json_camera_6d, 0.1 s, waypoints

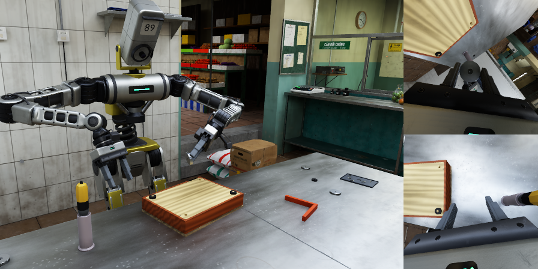R -266 150 1049, 40 91 -4, -54 20 -82, 66. L -34 81 1152, -55 69 -47, 17 -46 -87, 47. Base. Camera 587, 2 -97 -25
{"right": {"position": [-0.266, 0.150, 1.049], "rotation": [0.738, -0.350, -0.577, -0.541, 0.204, -0.816], "gripper": 0.066}, "left": {"position": [-0.034, 0.081, 1.152], "rotation": [0.819, 0.559, -0.134, 0.171, -0.459, -0.872], "gripper": 0.047}, "base": [0.000, 0.000, 0.000]}

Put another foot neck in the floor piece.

{"right": {"position": [-0.270, 0.128, 1.038], "rotation": [0.738, -0.354, -0.575, -0.539, 0.204, -0.817], "gripper": 0.066}, "left": {"position": [-0.034, 0.081, 1.152], "rotation": [0.818, 0.559, -0.134, 0.171, -0.460, -0.872], "gripper": 0.037}, "base": [0.000, 0.000, 0.000]}
